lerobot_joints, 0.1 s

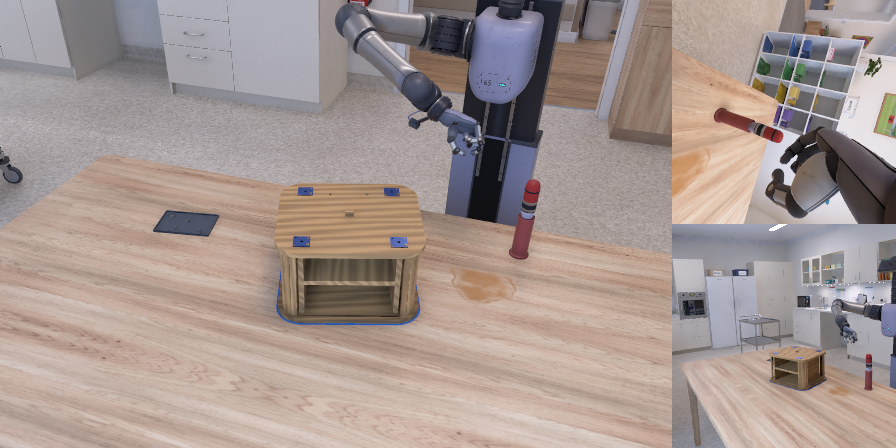R joints 113 51 59 119 -36 -20 -117, 454 26 247, 62 44 -65, -57 82 1, 3, tips 15 28 90, 15 51 92, 5 37 62, -8 34 55. Torso joints 782. Base. Camera 1743 274 912, -75 -34 -56, -42 91 1
{"j1.pos": 112.8, "j2.pos": 51.0, "j3.pos": 58.8, "j4.pos": 118.7, "j5.pos": -35.7, "j6.pos": -19.9, "j7.pos": -117.1, "grip.pos": 4, "thumb_x.pos": 14.8, "thumb_y.pos": 28.2, "thumb_z.pos": 90.5, "index_x.pos": 14.9, "index_y.pos": 51.1, "index_z.pos": 91.9, "middle_x.pos": 5.4, "middle_y.pos": 36.5, "middle_z.pos": 62.3, "ring_x.pos": -8.0, "ring_y.pos": 34.1, "ring_z.pos": 55.2, "t1.pos": 781.9, "forward.pos": 0.0, "left.pos": 0.0, "turn_left.pos": 0.0}

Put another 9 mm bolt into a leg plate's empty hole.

{"j1.pos": 112.8, "j2.pos": 51.0, "j3.pos": 58.9, "j4.pos": 118.7, "j5.pos": -35.7, "j6.pos": -19.9, "j7.pos": -117.1, "grip.pos": 4, "thumb_x.pos": 14.0, "thumb_y.pos": 27.9, "thumb_z.pos": 90.6, "index_x.pos": 14.9, "index_y.pos": 51.1, "index_z.pos": 91.9, "middle_x.pos": 5.4, "middle_y.pos": 36.6, "middle_z.pos": 62.4, "ring_x.pos": -8.0, "ring_y.pos": 34.1, "ring_z.pos": 55.3, "t1.pos": 781.9, "forward.pos": 16.1, "left.pos": -60.5, "turn_left.pos": 4.0}
